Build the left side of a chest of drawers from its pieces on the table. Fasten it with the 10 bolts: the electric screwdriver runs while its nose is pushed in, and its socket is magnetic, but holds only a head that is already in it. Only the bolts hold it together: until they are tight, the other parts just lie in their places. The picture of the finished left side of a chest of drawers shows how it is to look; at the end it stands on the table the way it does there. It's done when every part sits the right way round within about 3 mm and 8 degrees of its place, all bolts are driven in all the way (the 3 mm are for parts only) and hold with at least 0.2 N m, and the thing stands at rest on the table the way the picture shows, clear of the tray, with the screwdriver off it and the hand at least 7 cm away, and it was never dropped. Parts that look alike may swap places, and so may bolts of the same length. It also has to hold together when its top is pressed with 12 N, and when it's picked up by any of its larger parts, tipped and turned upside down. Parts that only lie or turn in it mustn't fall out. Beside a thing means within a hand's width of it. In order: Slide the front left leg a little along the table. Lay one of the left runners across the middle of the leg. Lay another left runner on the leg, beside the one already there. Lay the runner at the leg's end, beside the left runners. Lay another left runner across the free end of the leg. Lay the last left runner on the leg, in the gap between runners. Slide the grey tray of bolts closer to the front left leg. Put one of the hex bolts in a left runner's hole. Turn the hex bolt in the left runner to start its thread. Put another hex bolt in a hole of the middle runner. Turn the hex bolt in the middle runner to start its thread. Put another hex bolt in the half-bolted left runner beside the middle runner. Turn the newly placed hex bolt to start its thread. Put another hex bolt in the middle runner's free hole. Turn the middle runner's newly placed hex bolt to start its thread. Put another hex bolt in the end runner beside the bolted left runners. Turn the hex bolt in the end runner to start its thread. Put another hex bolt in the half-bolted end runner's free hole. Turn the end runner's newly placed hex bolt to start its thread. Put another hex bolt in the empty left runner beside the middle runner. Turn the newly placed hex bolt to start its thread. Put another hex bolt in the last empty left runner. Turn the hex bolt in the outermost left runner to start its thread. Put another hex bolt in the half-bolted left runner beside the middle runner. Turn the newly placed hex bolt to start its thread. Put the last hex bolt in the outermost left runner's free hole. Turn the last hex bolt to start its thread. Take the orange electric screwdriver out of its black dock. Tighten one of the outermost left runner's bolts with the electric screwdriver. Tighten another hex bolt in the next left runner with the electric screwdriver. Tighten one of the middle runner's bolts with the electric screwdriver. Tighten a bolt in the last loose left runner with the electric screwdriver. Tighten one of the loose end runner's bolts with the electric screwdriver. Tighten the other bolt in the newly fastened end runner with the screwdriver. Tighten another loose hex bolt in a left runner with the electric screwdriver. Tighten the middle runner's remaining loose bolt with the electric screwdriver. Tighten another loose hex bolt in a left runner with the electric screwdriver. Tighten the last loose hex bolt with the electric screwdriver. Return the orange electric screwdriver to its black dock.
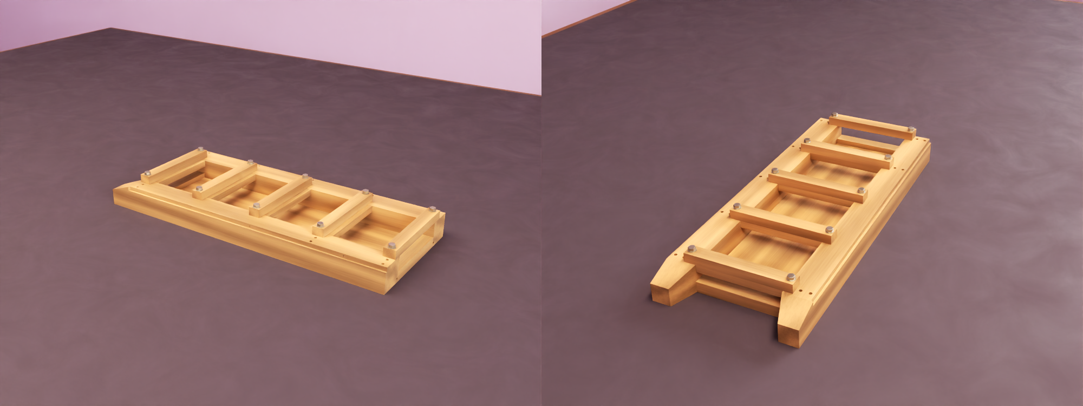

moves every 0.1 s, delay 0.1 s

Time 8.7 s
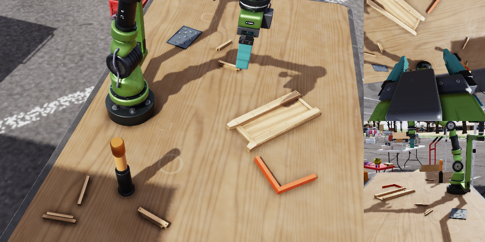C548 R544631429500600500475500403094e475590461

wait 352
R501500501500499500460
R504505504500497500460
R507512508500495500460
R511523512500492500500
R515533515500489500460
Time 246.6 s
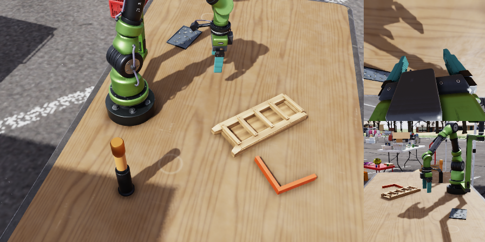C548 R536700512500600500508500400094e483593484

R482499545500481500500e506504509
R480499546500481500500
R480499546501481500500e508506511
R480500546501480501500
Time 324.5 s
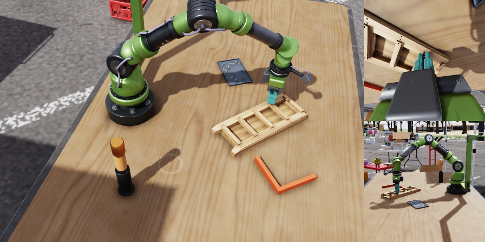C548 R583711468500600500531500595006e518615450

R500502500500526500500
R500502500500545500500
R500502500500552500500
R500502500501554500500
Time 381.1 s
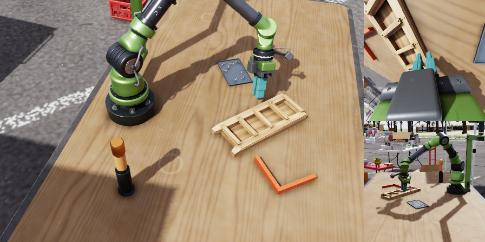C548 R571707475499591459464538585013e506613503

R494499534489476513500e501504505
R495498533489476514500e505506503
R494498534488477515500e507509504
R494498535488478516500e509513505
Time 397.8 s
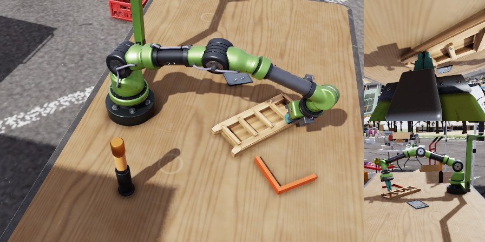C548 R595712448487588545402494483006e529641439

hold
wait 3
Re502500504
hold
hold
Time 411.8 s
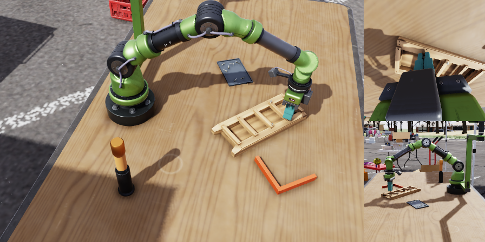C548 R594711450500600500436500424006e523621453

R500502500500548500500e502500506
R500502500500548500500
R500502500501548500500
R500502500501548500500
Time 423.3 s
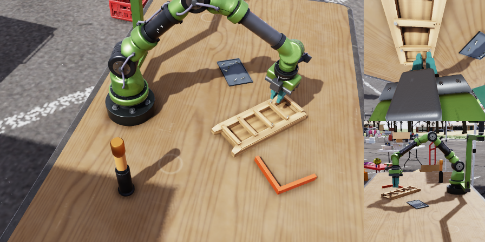C548 R585702465506598521420493560013e513608461

R493500515504471493500
R492500516504472492500
R492500517504472491500
R492500516503472490500
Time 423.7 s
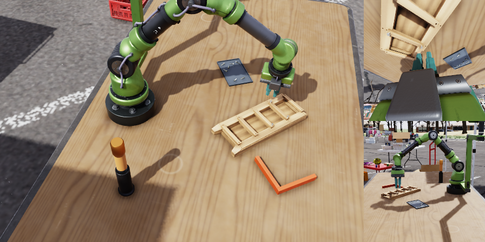C548 R582702472508595529402502521013e511607457

R492501516503472490500
R493500517504473489500
R493500518504473489500
R492500518503473488500e496500488
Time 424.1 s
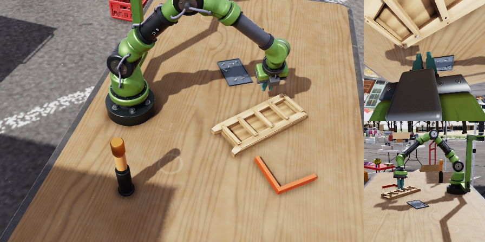C548 R578702479509592537404518480013e509606454

R492500519503473488500
R492499518503474487500
R492499519503474486500
R492498519503474485500
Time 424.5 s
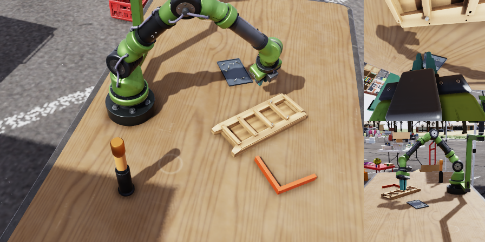C548 R575702487511588545425537446013e507606449

R491498519503475485500
R491498520502475485500
R491499520502475484500
R491499520502475484500
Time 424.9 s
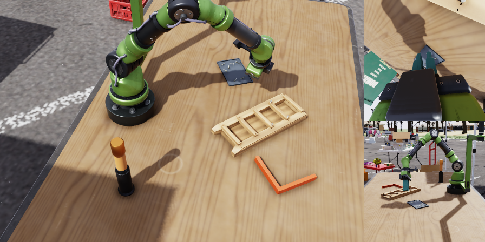C548 R571701496513584553461553425013e506606444

R490499520502476483500
R489499520502477482500
R489499519502477482500e500509481
R488499519502477481500
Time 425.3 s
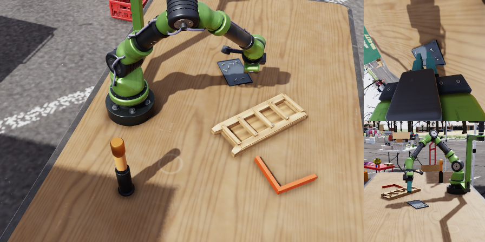C548 R567701505514579559505559420013e505609438

R488499519502477481500
R488500519502478481500
R488501518502478481500
R487502517502478480500
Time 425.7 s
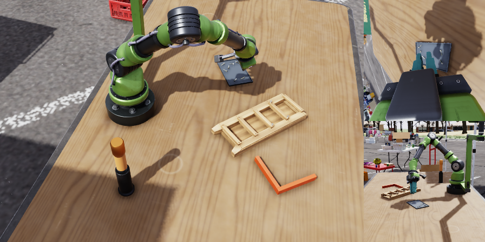C548 R562701513515573567549553431013e507615430

R487504517502479480500
R488506516502480479500
R489509515501480478500
R489511513501481478500
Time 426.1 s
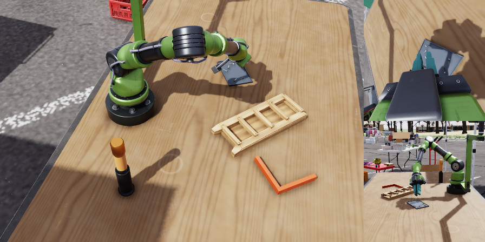C548 R557703521516567573582533452013e510623425

R490514510501482479500
R492516508501484480500
R494516505501487484500
R497514502501491488500
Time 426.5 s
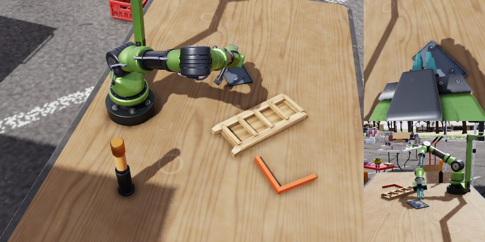C548 R553710524516561578597506475013e514633421

R499511500501495493500
R499508500500498497500
R500505500
hold
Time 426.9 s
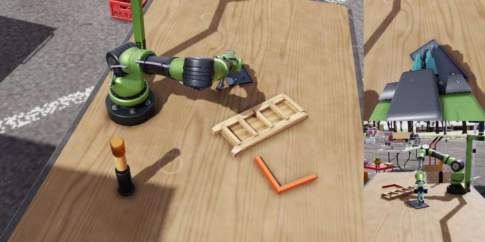C548 R553714525517559579598500479013e516638419

hold
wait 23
R500501500
R500503500
R501504500
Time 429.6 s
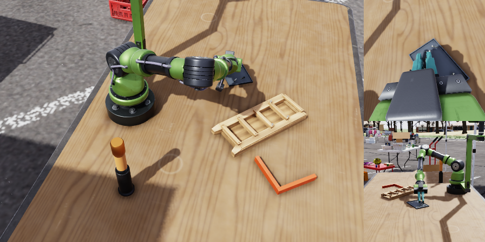C548 R553714525517559579598500479013e516638420

R501505500
R500505500
R500504500
hold
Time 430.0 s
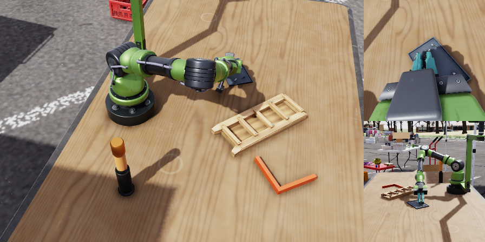C548 R553716525517560579598500479013e517639420

R500500500500500500496
R500500500
R500500500500500500496
R500500500500500500504
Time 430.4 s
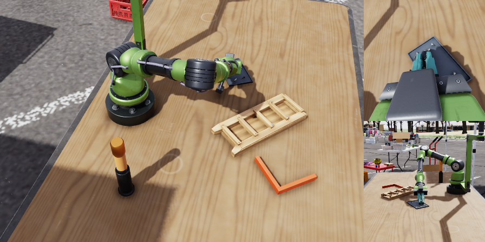C548 R553716525517560579598500479008e517640420

R500500500500500500504
R500500500500500500504
hold
hold
R500500500500500500504
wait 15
R500497500
R500493499499500501500
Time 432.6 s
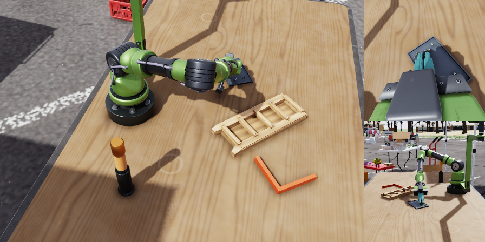C548 R553716525517560579598500479006e517639420

R501487494494500502500
R503482488489499502500
R506479478483499503500
R509479469478500505500e478451524
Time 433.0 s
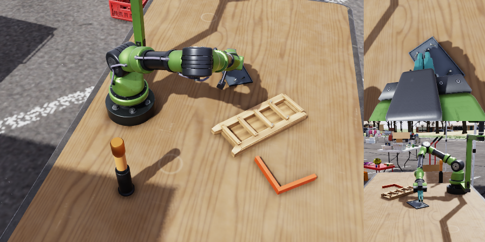C548 R554710521514569571598500480006e511624425

R511484462474501506500
R512490458472500506500
R513495455472500506500
R514498454471500506500
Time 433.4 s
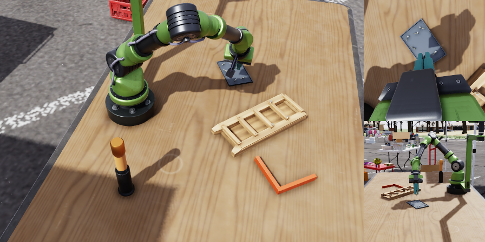C548 R558704504507592540598501479006e505608439

R513500453470500506500
R512501453470501506500
R513502453471501505500
R514502453471500505500
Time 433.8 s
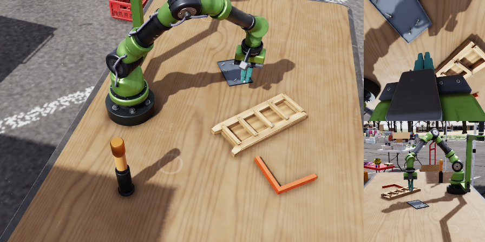C548 R563703483498600498597501478006e508606452

R513504455473500505500
R512507460476500505500
R509509470481500504500
R506509480487500502500
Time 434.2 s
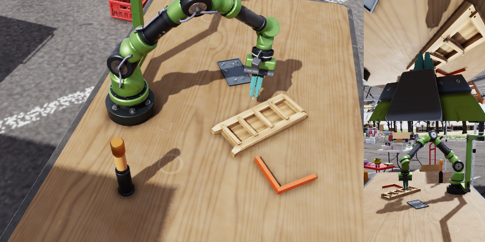C548 R569705465490592462597501477006e516611459

R503508489493499501500
R501506496
R500504499
hold
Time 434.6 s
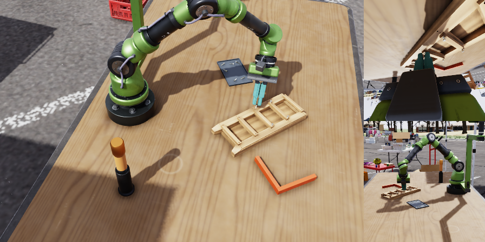C548 R570708461489588454597500478006e518613460

hold
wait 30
R500501501
R500502501
R500502500
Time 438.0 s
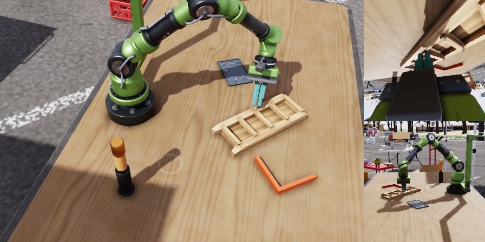C548 R569708461489588454597500478006e518613460

R500503500
R500503500
R500503500
R500502500
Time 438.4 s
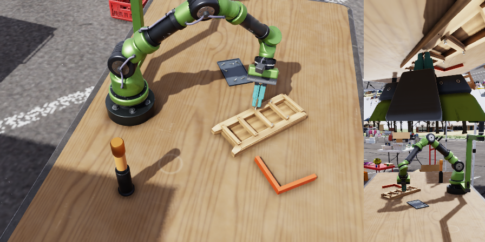C548 R569710461489588454597500478006e519614460

hold
hold
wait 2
Re498497510
hold
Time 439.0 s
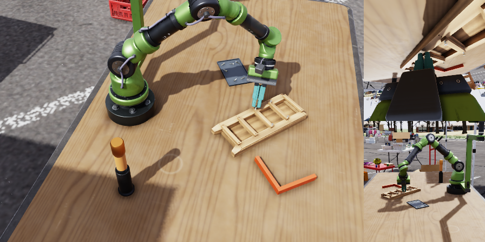C548 R569710461489588454597500478006e518613462

R500500500
hold
hold
hold
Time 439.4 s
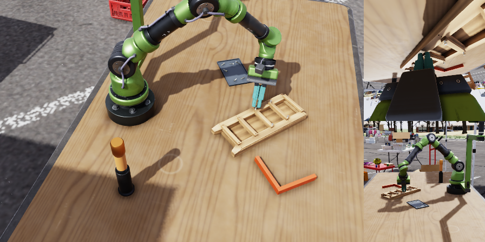C548 R569710461489588454597500478006e518613463

hold
hold
hold
hold
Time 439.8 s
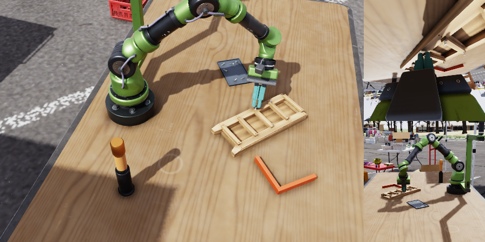C548 R569710461489588454597500478006e518613463

hold
hold
hold
hold
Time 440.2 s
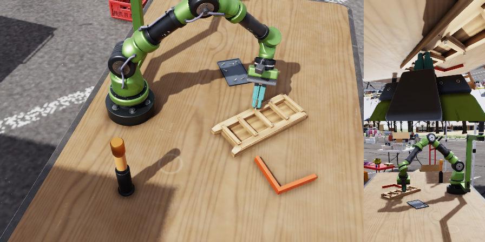C548 R569710461489588454597500478006e518613463

hold
hold
hold
hold
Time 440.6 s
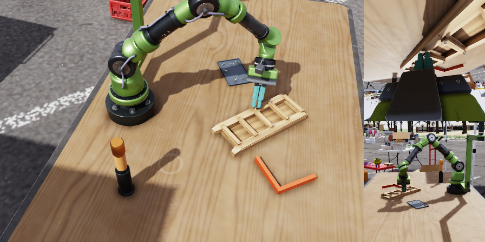C548 R569710461489588454597500478006e518613463

hold
hold
hold
hold
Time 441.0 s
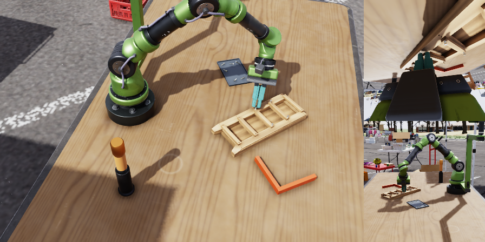C548 R569710461489588454597500478006e518613463

hold
hold
hold
hold
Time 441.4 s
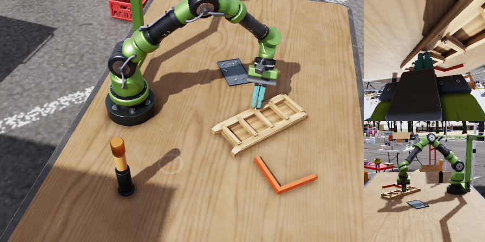C548 R569710461489588454597500478006e518613463

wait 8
R501501501
R501502501
R500503501
R500503500
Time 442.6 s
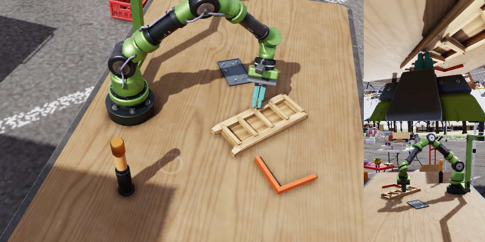C548 R570711462489588454597500478006e519614463

R500503500
hold
R500501500
hold
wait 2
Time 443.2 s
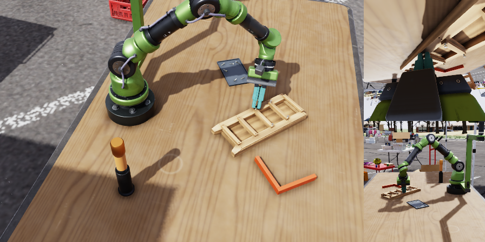C548 R570712462489588454597500478006e519614463

Re499498508
hold
hold
hold
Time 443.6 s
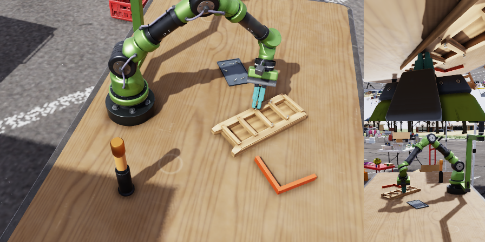C548 R570712462489588454597500478006e519613465

hold
R500500500
R500499500
R499499500
hold
R499500499
R499501500
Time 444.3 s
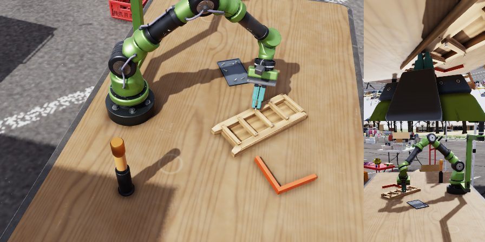C548 R569711462489588454597500478006e518613465

R500502500
R500502500
hold
hold
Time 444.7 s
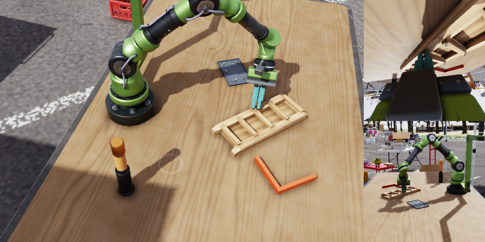C548 R569712462489588454597500478006e518613465

hold
hold
Re499499509
hold
hold
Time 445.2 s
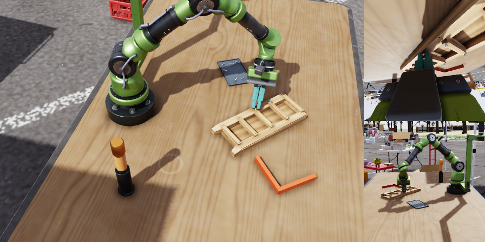C548 R569712462489588454597500478006e518613468

hold
hold
R499500500
R499499500
R500499500500501500500
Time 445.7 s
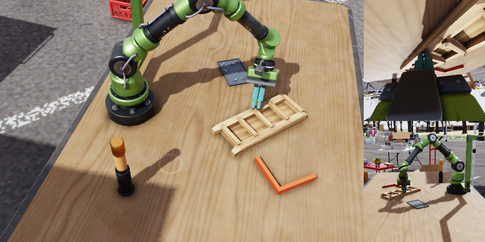C548 R569711461489588454598500478006e518612467

hold
R500500500
R500501500
R500502500
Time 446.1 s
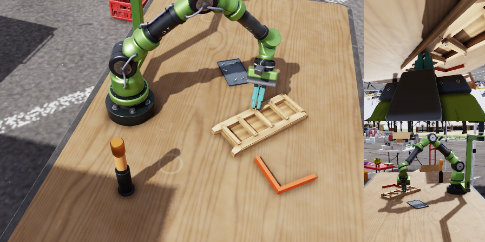C548 R569711461489588454597500477006e518612468

hold
hold
hold
hold
hold
